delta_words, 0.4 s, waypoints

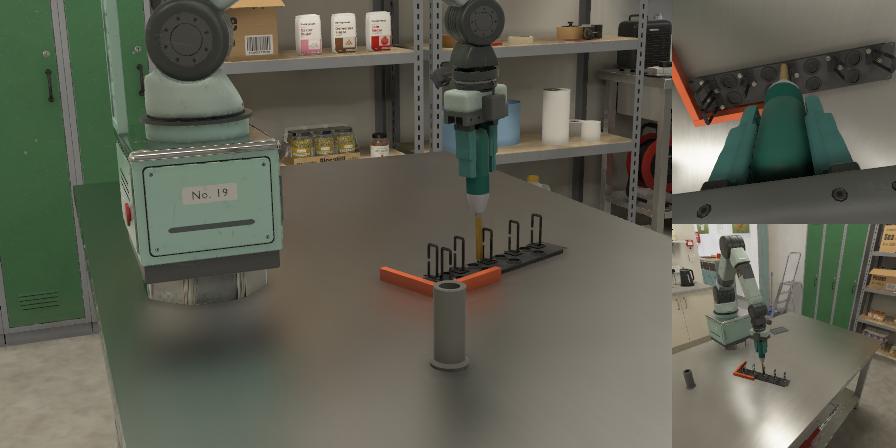R 211 283 1369, 4 100 4, 76 -5 65, 36. Camera 449, -1 26 97, 100 3 0

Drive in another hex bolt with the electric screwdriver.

R left 1 down 4 near 1 tipaway 0 close 10
